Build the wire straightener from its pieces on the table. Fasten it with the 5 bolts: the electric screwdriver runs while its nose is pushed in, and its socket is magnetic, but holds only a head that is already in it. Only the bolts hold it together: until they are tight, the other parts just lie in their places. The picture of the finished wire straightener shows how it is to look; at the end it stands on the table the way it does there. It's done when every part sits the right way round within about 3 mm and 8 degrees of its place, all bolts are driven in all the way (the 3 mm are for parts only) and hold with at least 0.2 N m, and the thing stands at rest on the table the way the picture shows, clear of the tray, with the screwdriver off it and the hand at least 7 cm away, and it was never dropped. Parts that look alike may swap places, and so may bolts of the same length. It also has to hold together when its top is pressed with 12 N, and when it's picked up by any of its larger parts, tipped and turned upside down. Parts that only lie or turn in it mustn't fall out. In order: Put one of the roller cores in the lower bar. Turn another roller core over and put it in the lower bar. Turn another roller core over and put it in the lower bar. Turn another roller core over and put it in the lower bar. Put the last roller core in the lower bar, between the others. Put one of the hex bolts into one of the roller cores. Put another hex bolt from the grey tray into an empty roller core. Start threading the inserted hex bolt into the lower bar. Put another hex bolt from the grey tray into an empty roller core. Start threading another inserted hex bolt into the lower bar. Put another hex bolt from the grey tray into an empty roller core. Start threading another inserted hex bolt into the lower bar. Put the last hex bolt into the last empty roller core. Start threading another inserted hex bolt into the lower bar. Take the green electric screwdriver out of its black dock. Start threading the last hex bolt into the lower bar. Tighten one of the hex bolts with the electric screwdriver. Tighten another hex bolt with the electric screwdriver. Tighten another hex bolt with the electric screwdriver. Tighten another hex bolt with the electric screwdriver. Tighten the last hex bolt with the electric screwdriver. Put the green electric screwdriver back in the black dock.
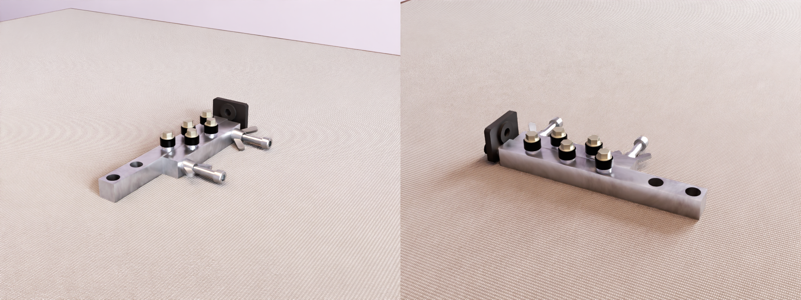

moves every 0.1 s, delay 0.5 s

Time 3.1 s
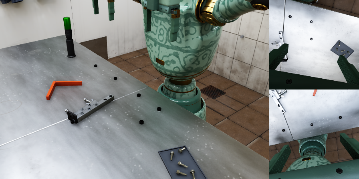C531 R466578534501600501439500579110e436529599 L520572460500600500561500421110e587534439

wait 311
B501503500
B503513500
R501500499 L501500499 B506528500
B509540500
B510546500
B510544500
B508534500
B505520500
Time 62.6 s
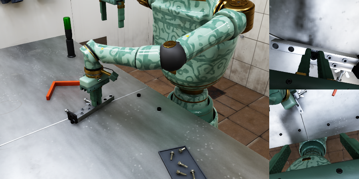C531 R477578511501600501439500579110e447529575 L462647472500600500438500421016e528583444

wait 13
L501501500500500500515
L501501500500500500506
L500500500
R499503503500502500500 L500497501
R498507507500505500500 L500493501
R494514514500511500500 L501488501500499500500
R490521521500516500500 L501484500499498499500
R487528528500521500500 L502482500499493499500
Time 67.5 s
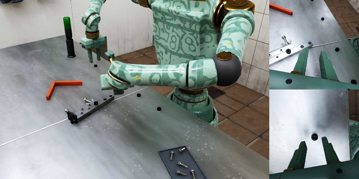C531 R447645570501600500579499561035e459567637 L482624470479554581597499526026e565585416

L502496506516487510500e525542530
L497497510511491508500
L494498513507495505500
L493499511
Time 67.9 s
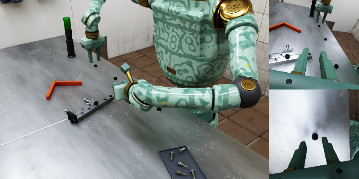C531 R447646569501600500579499561035e459567637 L486621469450518585586500551026e583606421

L494499508501499501500
L497500505
hold
hold
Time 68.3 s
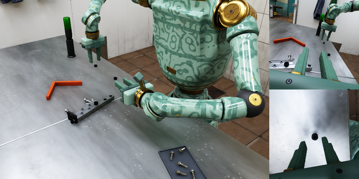C531 R447645569501600500579499561035e459567637 L485620473440502580580500560026e590618431

hold
hold
hold
hold
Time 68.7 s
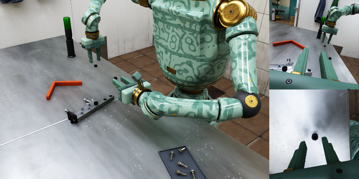C531 R447645569501600500579499561035e459567637 L483621475439500580580500561026e589620432

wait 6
R501501501
R501503501501500501492
R501507501
R500510501
R500511502
R501510502
R501507501
R501504500
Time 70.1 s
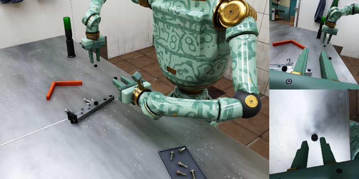C531 R447647570500600501579499561027e459568637 L483620475439500580580500561026e589620432

hold
R500500500
R500500500499500500485
hold
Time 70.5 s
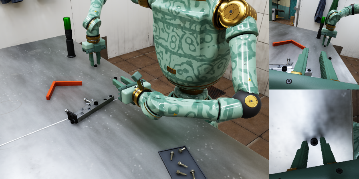C531 R447651570500600501579499561027e458568636 L483621475439500580580500561026e589620432

hold
hold
R500499500500500500495
hold
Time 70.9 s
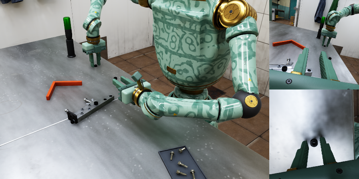C531 R447652570500600500579500561016e458569636 L483620475439500580580500561026e589620432

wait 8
R500497500
R501492500
R501487499
R502483496498500498500
R505481488495500496500
R508481478491500493500
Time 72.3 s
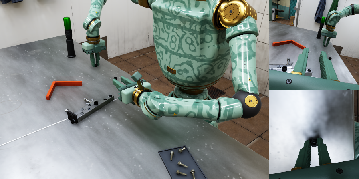C531 R447652570501600500579500561016e458568636 L483621475439500580580500561026e589620432

R511482466486500489500
R513483457482500486500
R515484454480500485500
R516485452478500484500e490498488
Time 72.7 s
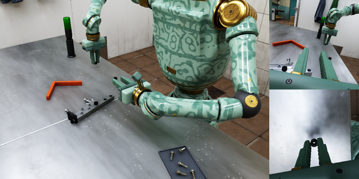C531 R448646569502600497579500561016e460567637 L483620475439500580580500561026e589620432

R515485452478500484500
R513485451478500484500
R514486451478500483500
R515486451478501484500
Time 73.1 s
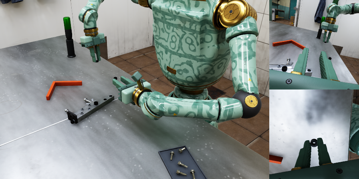C531 R453638553519596477579499561016e456567634 L483621475439500580580500561026e589620432

R516487452478501484500
R516488452478501484500
R516489451478501484500
R516489450479501484500e492534469
